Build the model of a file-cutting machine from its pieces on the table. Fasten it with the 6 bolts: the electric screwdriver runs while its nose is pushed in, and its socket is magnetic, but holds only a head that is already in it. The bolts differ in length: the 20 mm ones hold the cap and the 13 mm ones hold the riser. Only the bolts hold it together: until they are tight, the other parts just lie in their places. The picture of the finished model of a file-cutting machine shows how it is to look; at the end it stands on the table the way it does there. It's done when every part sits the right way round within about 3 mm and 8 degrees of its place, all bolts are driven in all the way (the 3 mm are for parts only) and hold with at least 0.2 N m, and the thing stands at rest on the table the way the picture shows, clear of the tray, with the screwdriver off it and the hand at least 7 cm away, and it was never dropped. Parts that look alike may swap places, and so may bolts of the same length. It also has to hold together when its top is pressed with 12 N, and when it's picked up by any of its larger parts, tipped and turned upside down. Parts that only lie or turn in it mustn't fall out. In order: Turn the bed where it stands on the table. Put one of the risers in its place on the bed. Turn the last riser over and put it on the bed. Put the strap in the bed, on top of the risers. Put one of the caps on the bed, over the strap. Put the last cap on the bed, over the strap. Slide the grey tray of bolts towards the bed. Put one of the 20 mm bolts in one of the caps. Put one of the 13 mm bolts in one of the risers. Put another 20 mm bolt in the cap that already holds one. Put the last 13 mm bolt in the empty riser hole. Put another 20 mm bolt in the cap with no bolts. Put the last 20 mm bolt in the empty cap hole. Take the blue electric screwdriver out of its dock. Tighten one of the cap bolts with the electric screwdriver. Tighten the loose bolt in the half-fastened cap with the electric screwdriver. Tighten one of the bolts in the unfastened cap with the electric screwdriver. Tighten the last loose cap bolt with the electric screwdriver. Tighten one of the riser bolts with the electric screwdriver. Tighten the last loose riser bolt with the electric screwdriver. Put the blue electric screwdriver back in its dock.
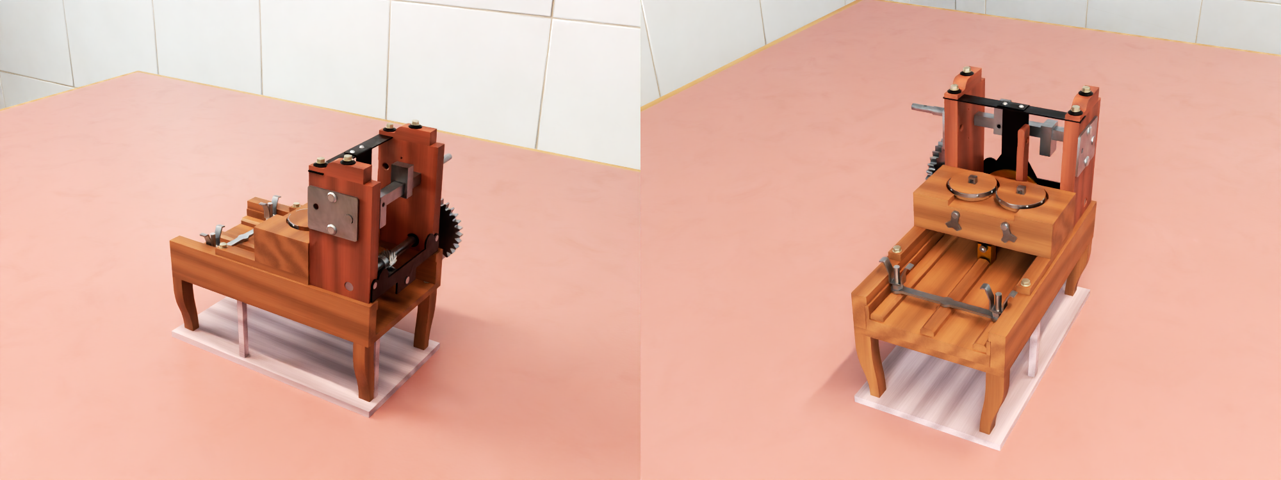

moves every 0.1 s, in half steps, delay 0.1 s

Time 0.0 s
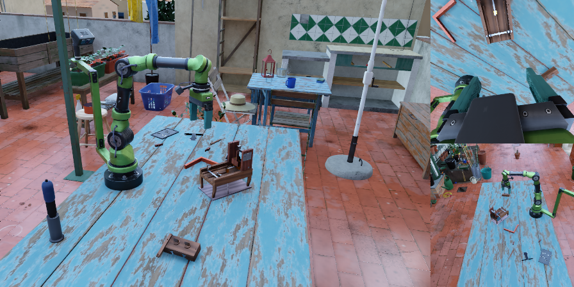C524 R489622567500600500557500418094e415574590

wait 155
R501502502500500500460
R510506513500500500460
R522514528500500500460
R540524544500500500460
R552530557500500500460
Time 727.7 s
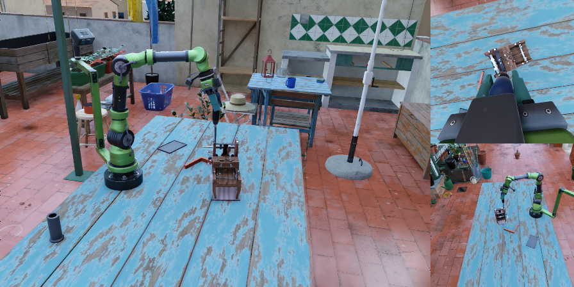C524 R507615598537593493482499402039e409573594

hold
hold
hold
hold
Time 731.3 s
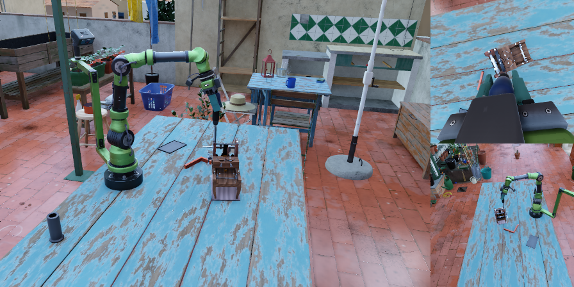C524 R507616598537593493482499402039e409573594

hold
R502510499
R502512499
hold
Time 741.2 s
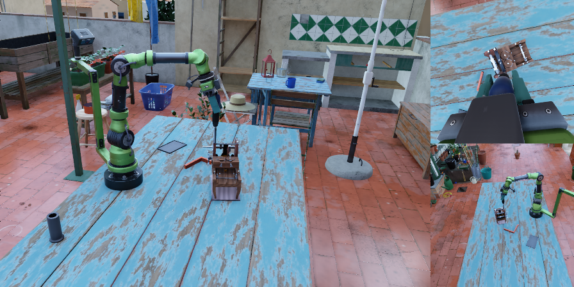C524 R507617598537593492482499402039e409573593

R507468501500498500500
R527462508500492500500
R552466515502486499500
R572476522502478499500
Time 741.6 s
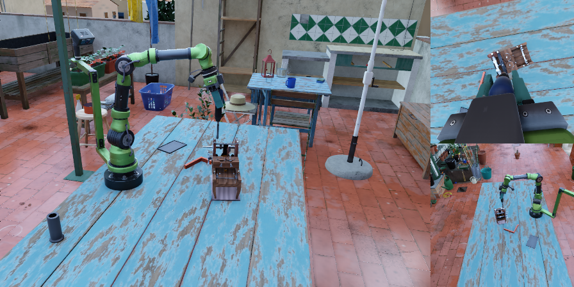C524 R511611600537593495486500401039e412573597

R579484524500474500500
R574492521499474498500
R561496516501480497500
R541502511501488497500
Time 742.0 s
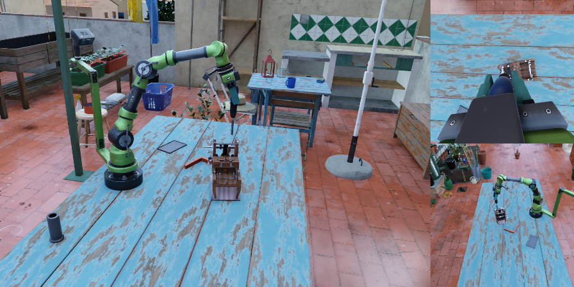C524 R527609604537593502505500400039e430579609

R522506506
hold
R500498500
hold
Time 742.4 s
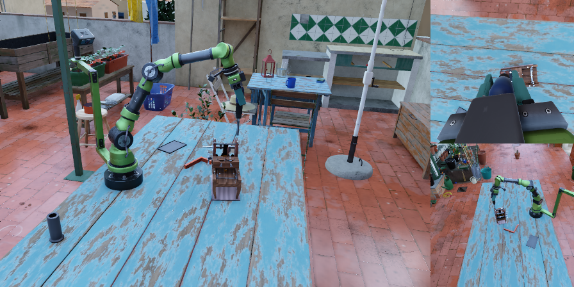C524 R532610605538592503508500400039e437582610

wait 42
R500500500
R498506501500502500500
R498508501
R498508501500502500500
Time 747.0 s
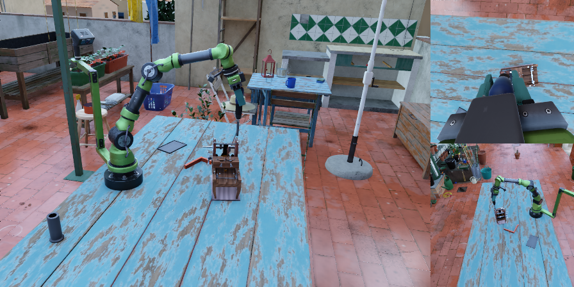C524 R531611606538592503507501400039e436582610

R498508501
R500508500
R500506500
hold
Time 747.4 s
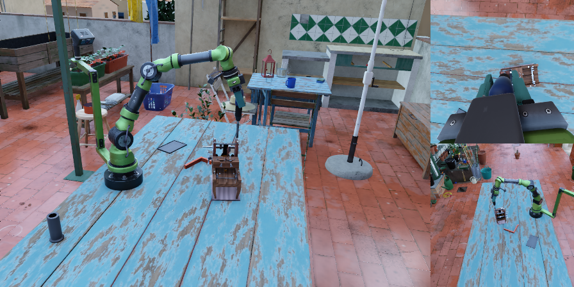C524 R531613605538592503506501400039e435581610

R500504500
hold
R500506500
hold
R500506500
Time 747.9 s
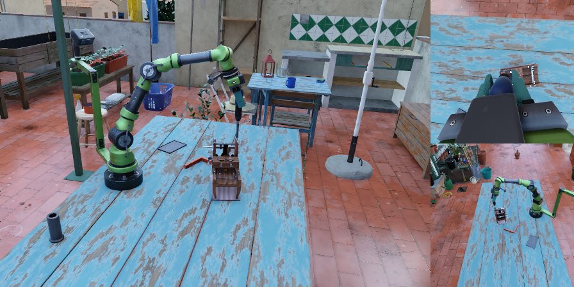C524 R531613605538592503506500400039e435581610

R500508500
R500510500
hold
hold
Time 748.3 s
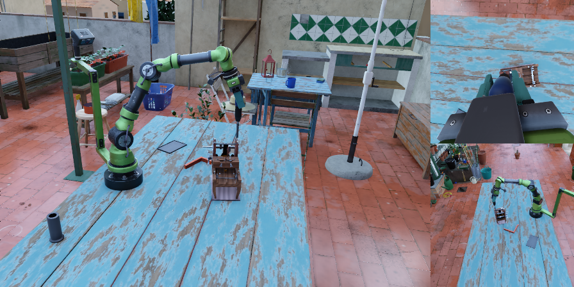C524 R531613605538592503506500400039e434581610

R501508502
hold
hold
hold
